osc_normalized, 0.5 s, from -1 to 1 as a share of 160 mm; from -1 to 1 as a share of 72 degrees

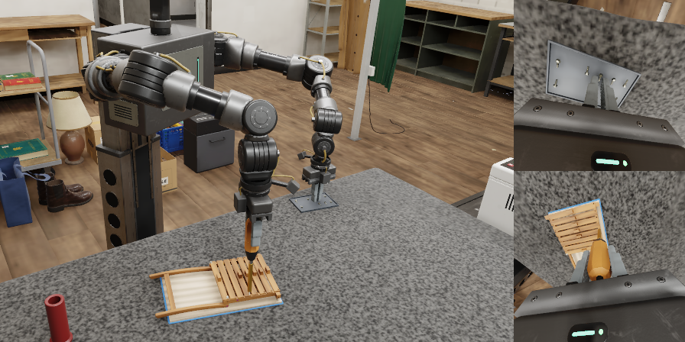R 606 -354 205, 0 0 -100, 73 -68 0, 31. L 536 226 15, 0 0 -100, 51 86 0, 7. Base. Camera 1045 -1163 829, -43 79 -44, 87 50 5

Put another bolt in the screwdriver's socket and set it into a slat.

[0.011, 0.003, -0.002, 0.000, 0.000, 0.000, 1.00, 0.000, 0.000, 0.000, 0.000, 0.000, 0.000, 0.85, 0.000, 0.000, 0.000]
